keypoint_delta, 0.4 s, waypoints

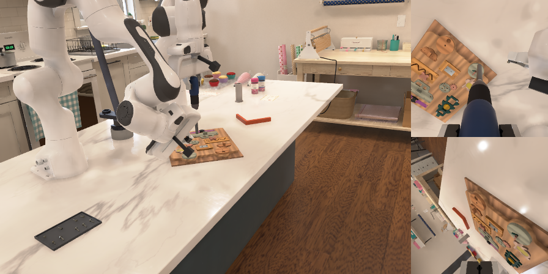R -85 434 1155, 56 55 62, -67 74 -4, 2. L -57 265 1230, 0 100 0, -59 0 -81, 35. Camera 567, -2 35 94, 100 6 0

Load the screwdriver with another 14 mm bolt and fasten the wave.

R473520481512470507515457520 L464503440506500507494500492
